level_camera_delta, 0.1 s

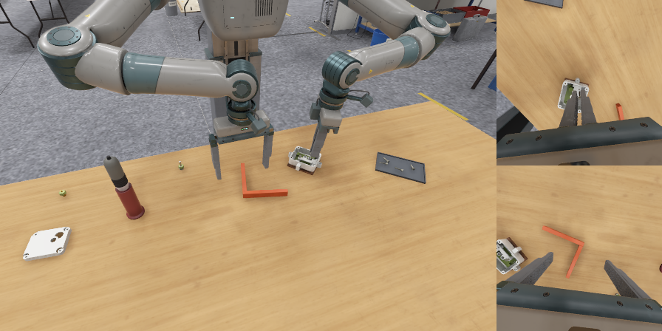R -15 502 519, 0 100 0, -95 0 -32, 128. L 208 514 607, -6 100 2, -9 1 -100, 8. Base. Camera 589, 0 69 73, 100 0 0

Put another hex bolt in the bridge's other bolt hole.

R500500500500500500500 L500510500500500500492 B500500500
